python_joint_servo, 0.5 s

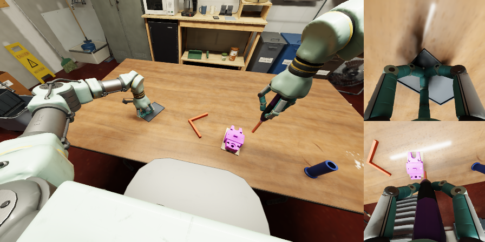R joints 112 45 -97 108 -110 114 -21, 459 -220 251, 0 0 -100, -70 -72 0, 25, tips 0 -18 145, 20 13 146, -18 10 145. L joints 79 48 -95 79 -122 91 54, 548 347 0, -1 0 -100, 67 74 0, 0, tips 0 8 131, 7 -4 130, -6 -4 131. Torso joints 296. Base. Camera 100 16 566, 61 14 -78, 22 -98 0
right.servo_j([1.957, 0.783, -1.693, 1.879, -1.928, 1.995, -0.373])
right.gripper.move(0.025)
right.move_thumb(0.000, -0.018, 0.145)
right.move_index(0.020, 0.013, 0.146)
right.move_middle(-0.018, 0.010, 0.145)
left.servo_j([1.386, 0.832, -1.662, 1.384, -2.121, 1.584, 0.934])
left.gripper.move(0.000)
left.move_thumb(0.000, 0.008, 0.131)
left.move_index(0.007, -0.004, 0.130)
left.move_middle(-0.006, -0.004, 0.131)
torso.move(0.296)
base.move(0.000, 0.000, 0.000)

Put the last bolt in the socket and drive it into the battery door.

right.servo_j([1.960, 0.781, -1.693, 1.877, -1.927, 1.998, -0.375])
right.gripper.move(0.010)
right.move_thumb(0.002, 0.003, 0.133)
right.move_index(-0.015, -0.007, 0.119)
right.move_middle(0.013, -0.003, 0.125)
left.servo_j([1.382, 0.810, -1.659, 1.360, -2.121, 1.577, 0.936])
left.move_thumb(0.000, 0.007, 0.130)
left.move_index(0.003, -0.002, 0.129)
left.move_middle(-0.005, -0.003, 0.129)
